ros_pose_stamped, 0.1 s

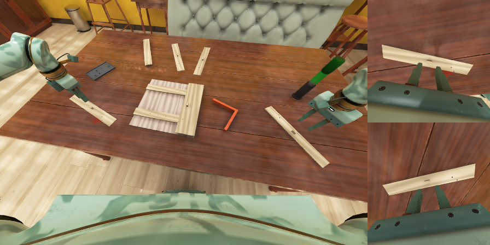R 416 -489 77, -1 0 -100, 91 42 -1, 34. L 551 460 77, 0 0 -100, -54 -84 0, 34. Base. Head 0 60. Camera 175 0 499, 50 0 -87, 0 -100 0
right_pose: {position: {x: 0.4160, y: -0.4889, z: 0.0772}, orientation: {x: -0.540, y: -0.842, z: 0.001, w: 0.005}}
right_gripper: {position: 0.0339}
left_pose: {position: {x: 0.5506, y: 0.4602, z: 0.0774}, orientation: {x: 0.960, y: -0.279, z: 0.002, w: 0.000}}
left_gripper: {position: 0.0336}
base: {forward: 0.0000, left: 0.0000, turn_left: 0.000}
head: {pan: 0.001, tilt: 1.046}

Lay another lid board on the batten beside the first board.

right_pose: {position: {x: 0.4155, y: -0.4890, z: 0.0717}, orientation: {x: -0.540, y: -0.842, z: 0.001, w: 0.005}}
base: {forward: 0.0000, left: 0.0001, turn_left: 0.000}
